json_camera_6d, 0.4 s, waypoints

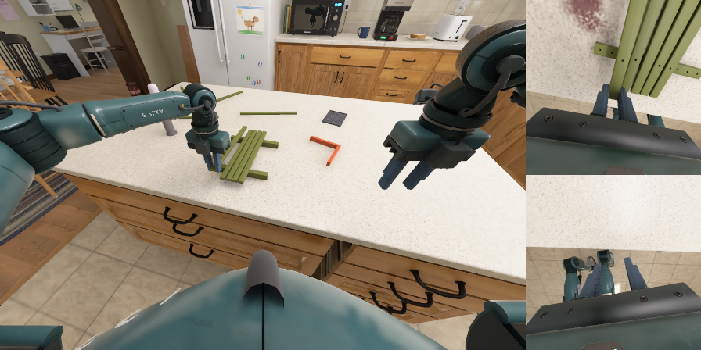R 266 14 345, 0 71 71, 100 0 0, 40. L -154 -25 556, -2 75 66, 97 18 -18, 17. Base. Head 0 45. Camera 442, 0 -71 -71
{"right": {"position": [0.266, 0.014, 0.345], "rotation": [0.003, -0.709, 0.705, 1.000, 0.003, -0.001], "gripper": 0.040}, "left": {"position": [-0.154, -0.025, 0.556], "rotation": [0.251, -0.639, 0.727, 0.968, 0.178, -0.178], "gripper": 0.017}, "base": [0.000, 0.000, 0.000], "head": [0.001, 0.784]}

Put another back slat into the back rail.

{"right": {"position": [0.266, 0.014, 0.345], "rotation": [0.002, -0.708, 0.706, 1.000, 0.004, 0.001], "gripper": 0.040}, "left": {"position": [-0.150, -0.015, 0.565], "rotation": [0.251, -0.641, 0.725, 0.968, 0.178, -0.178], "gripper": 0.000}, "base": [0.000, 0.000, 0.000], "head": [-0.001, 0.784]}
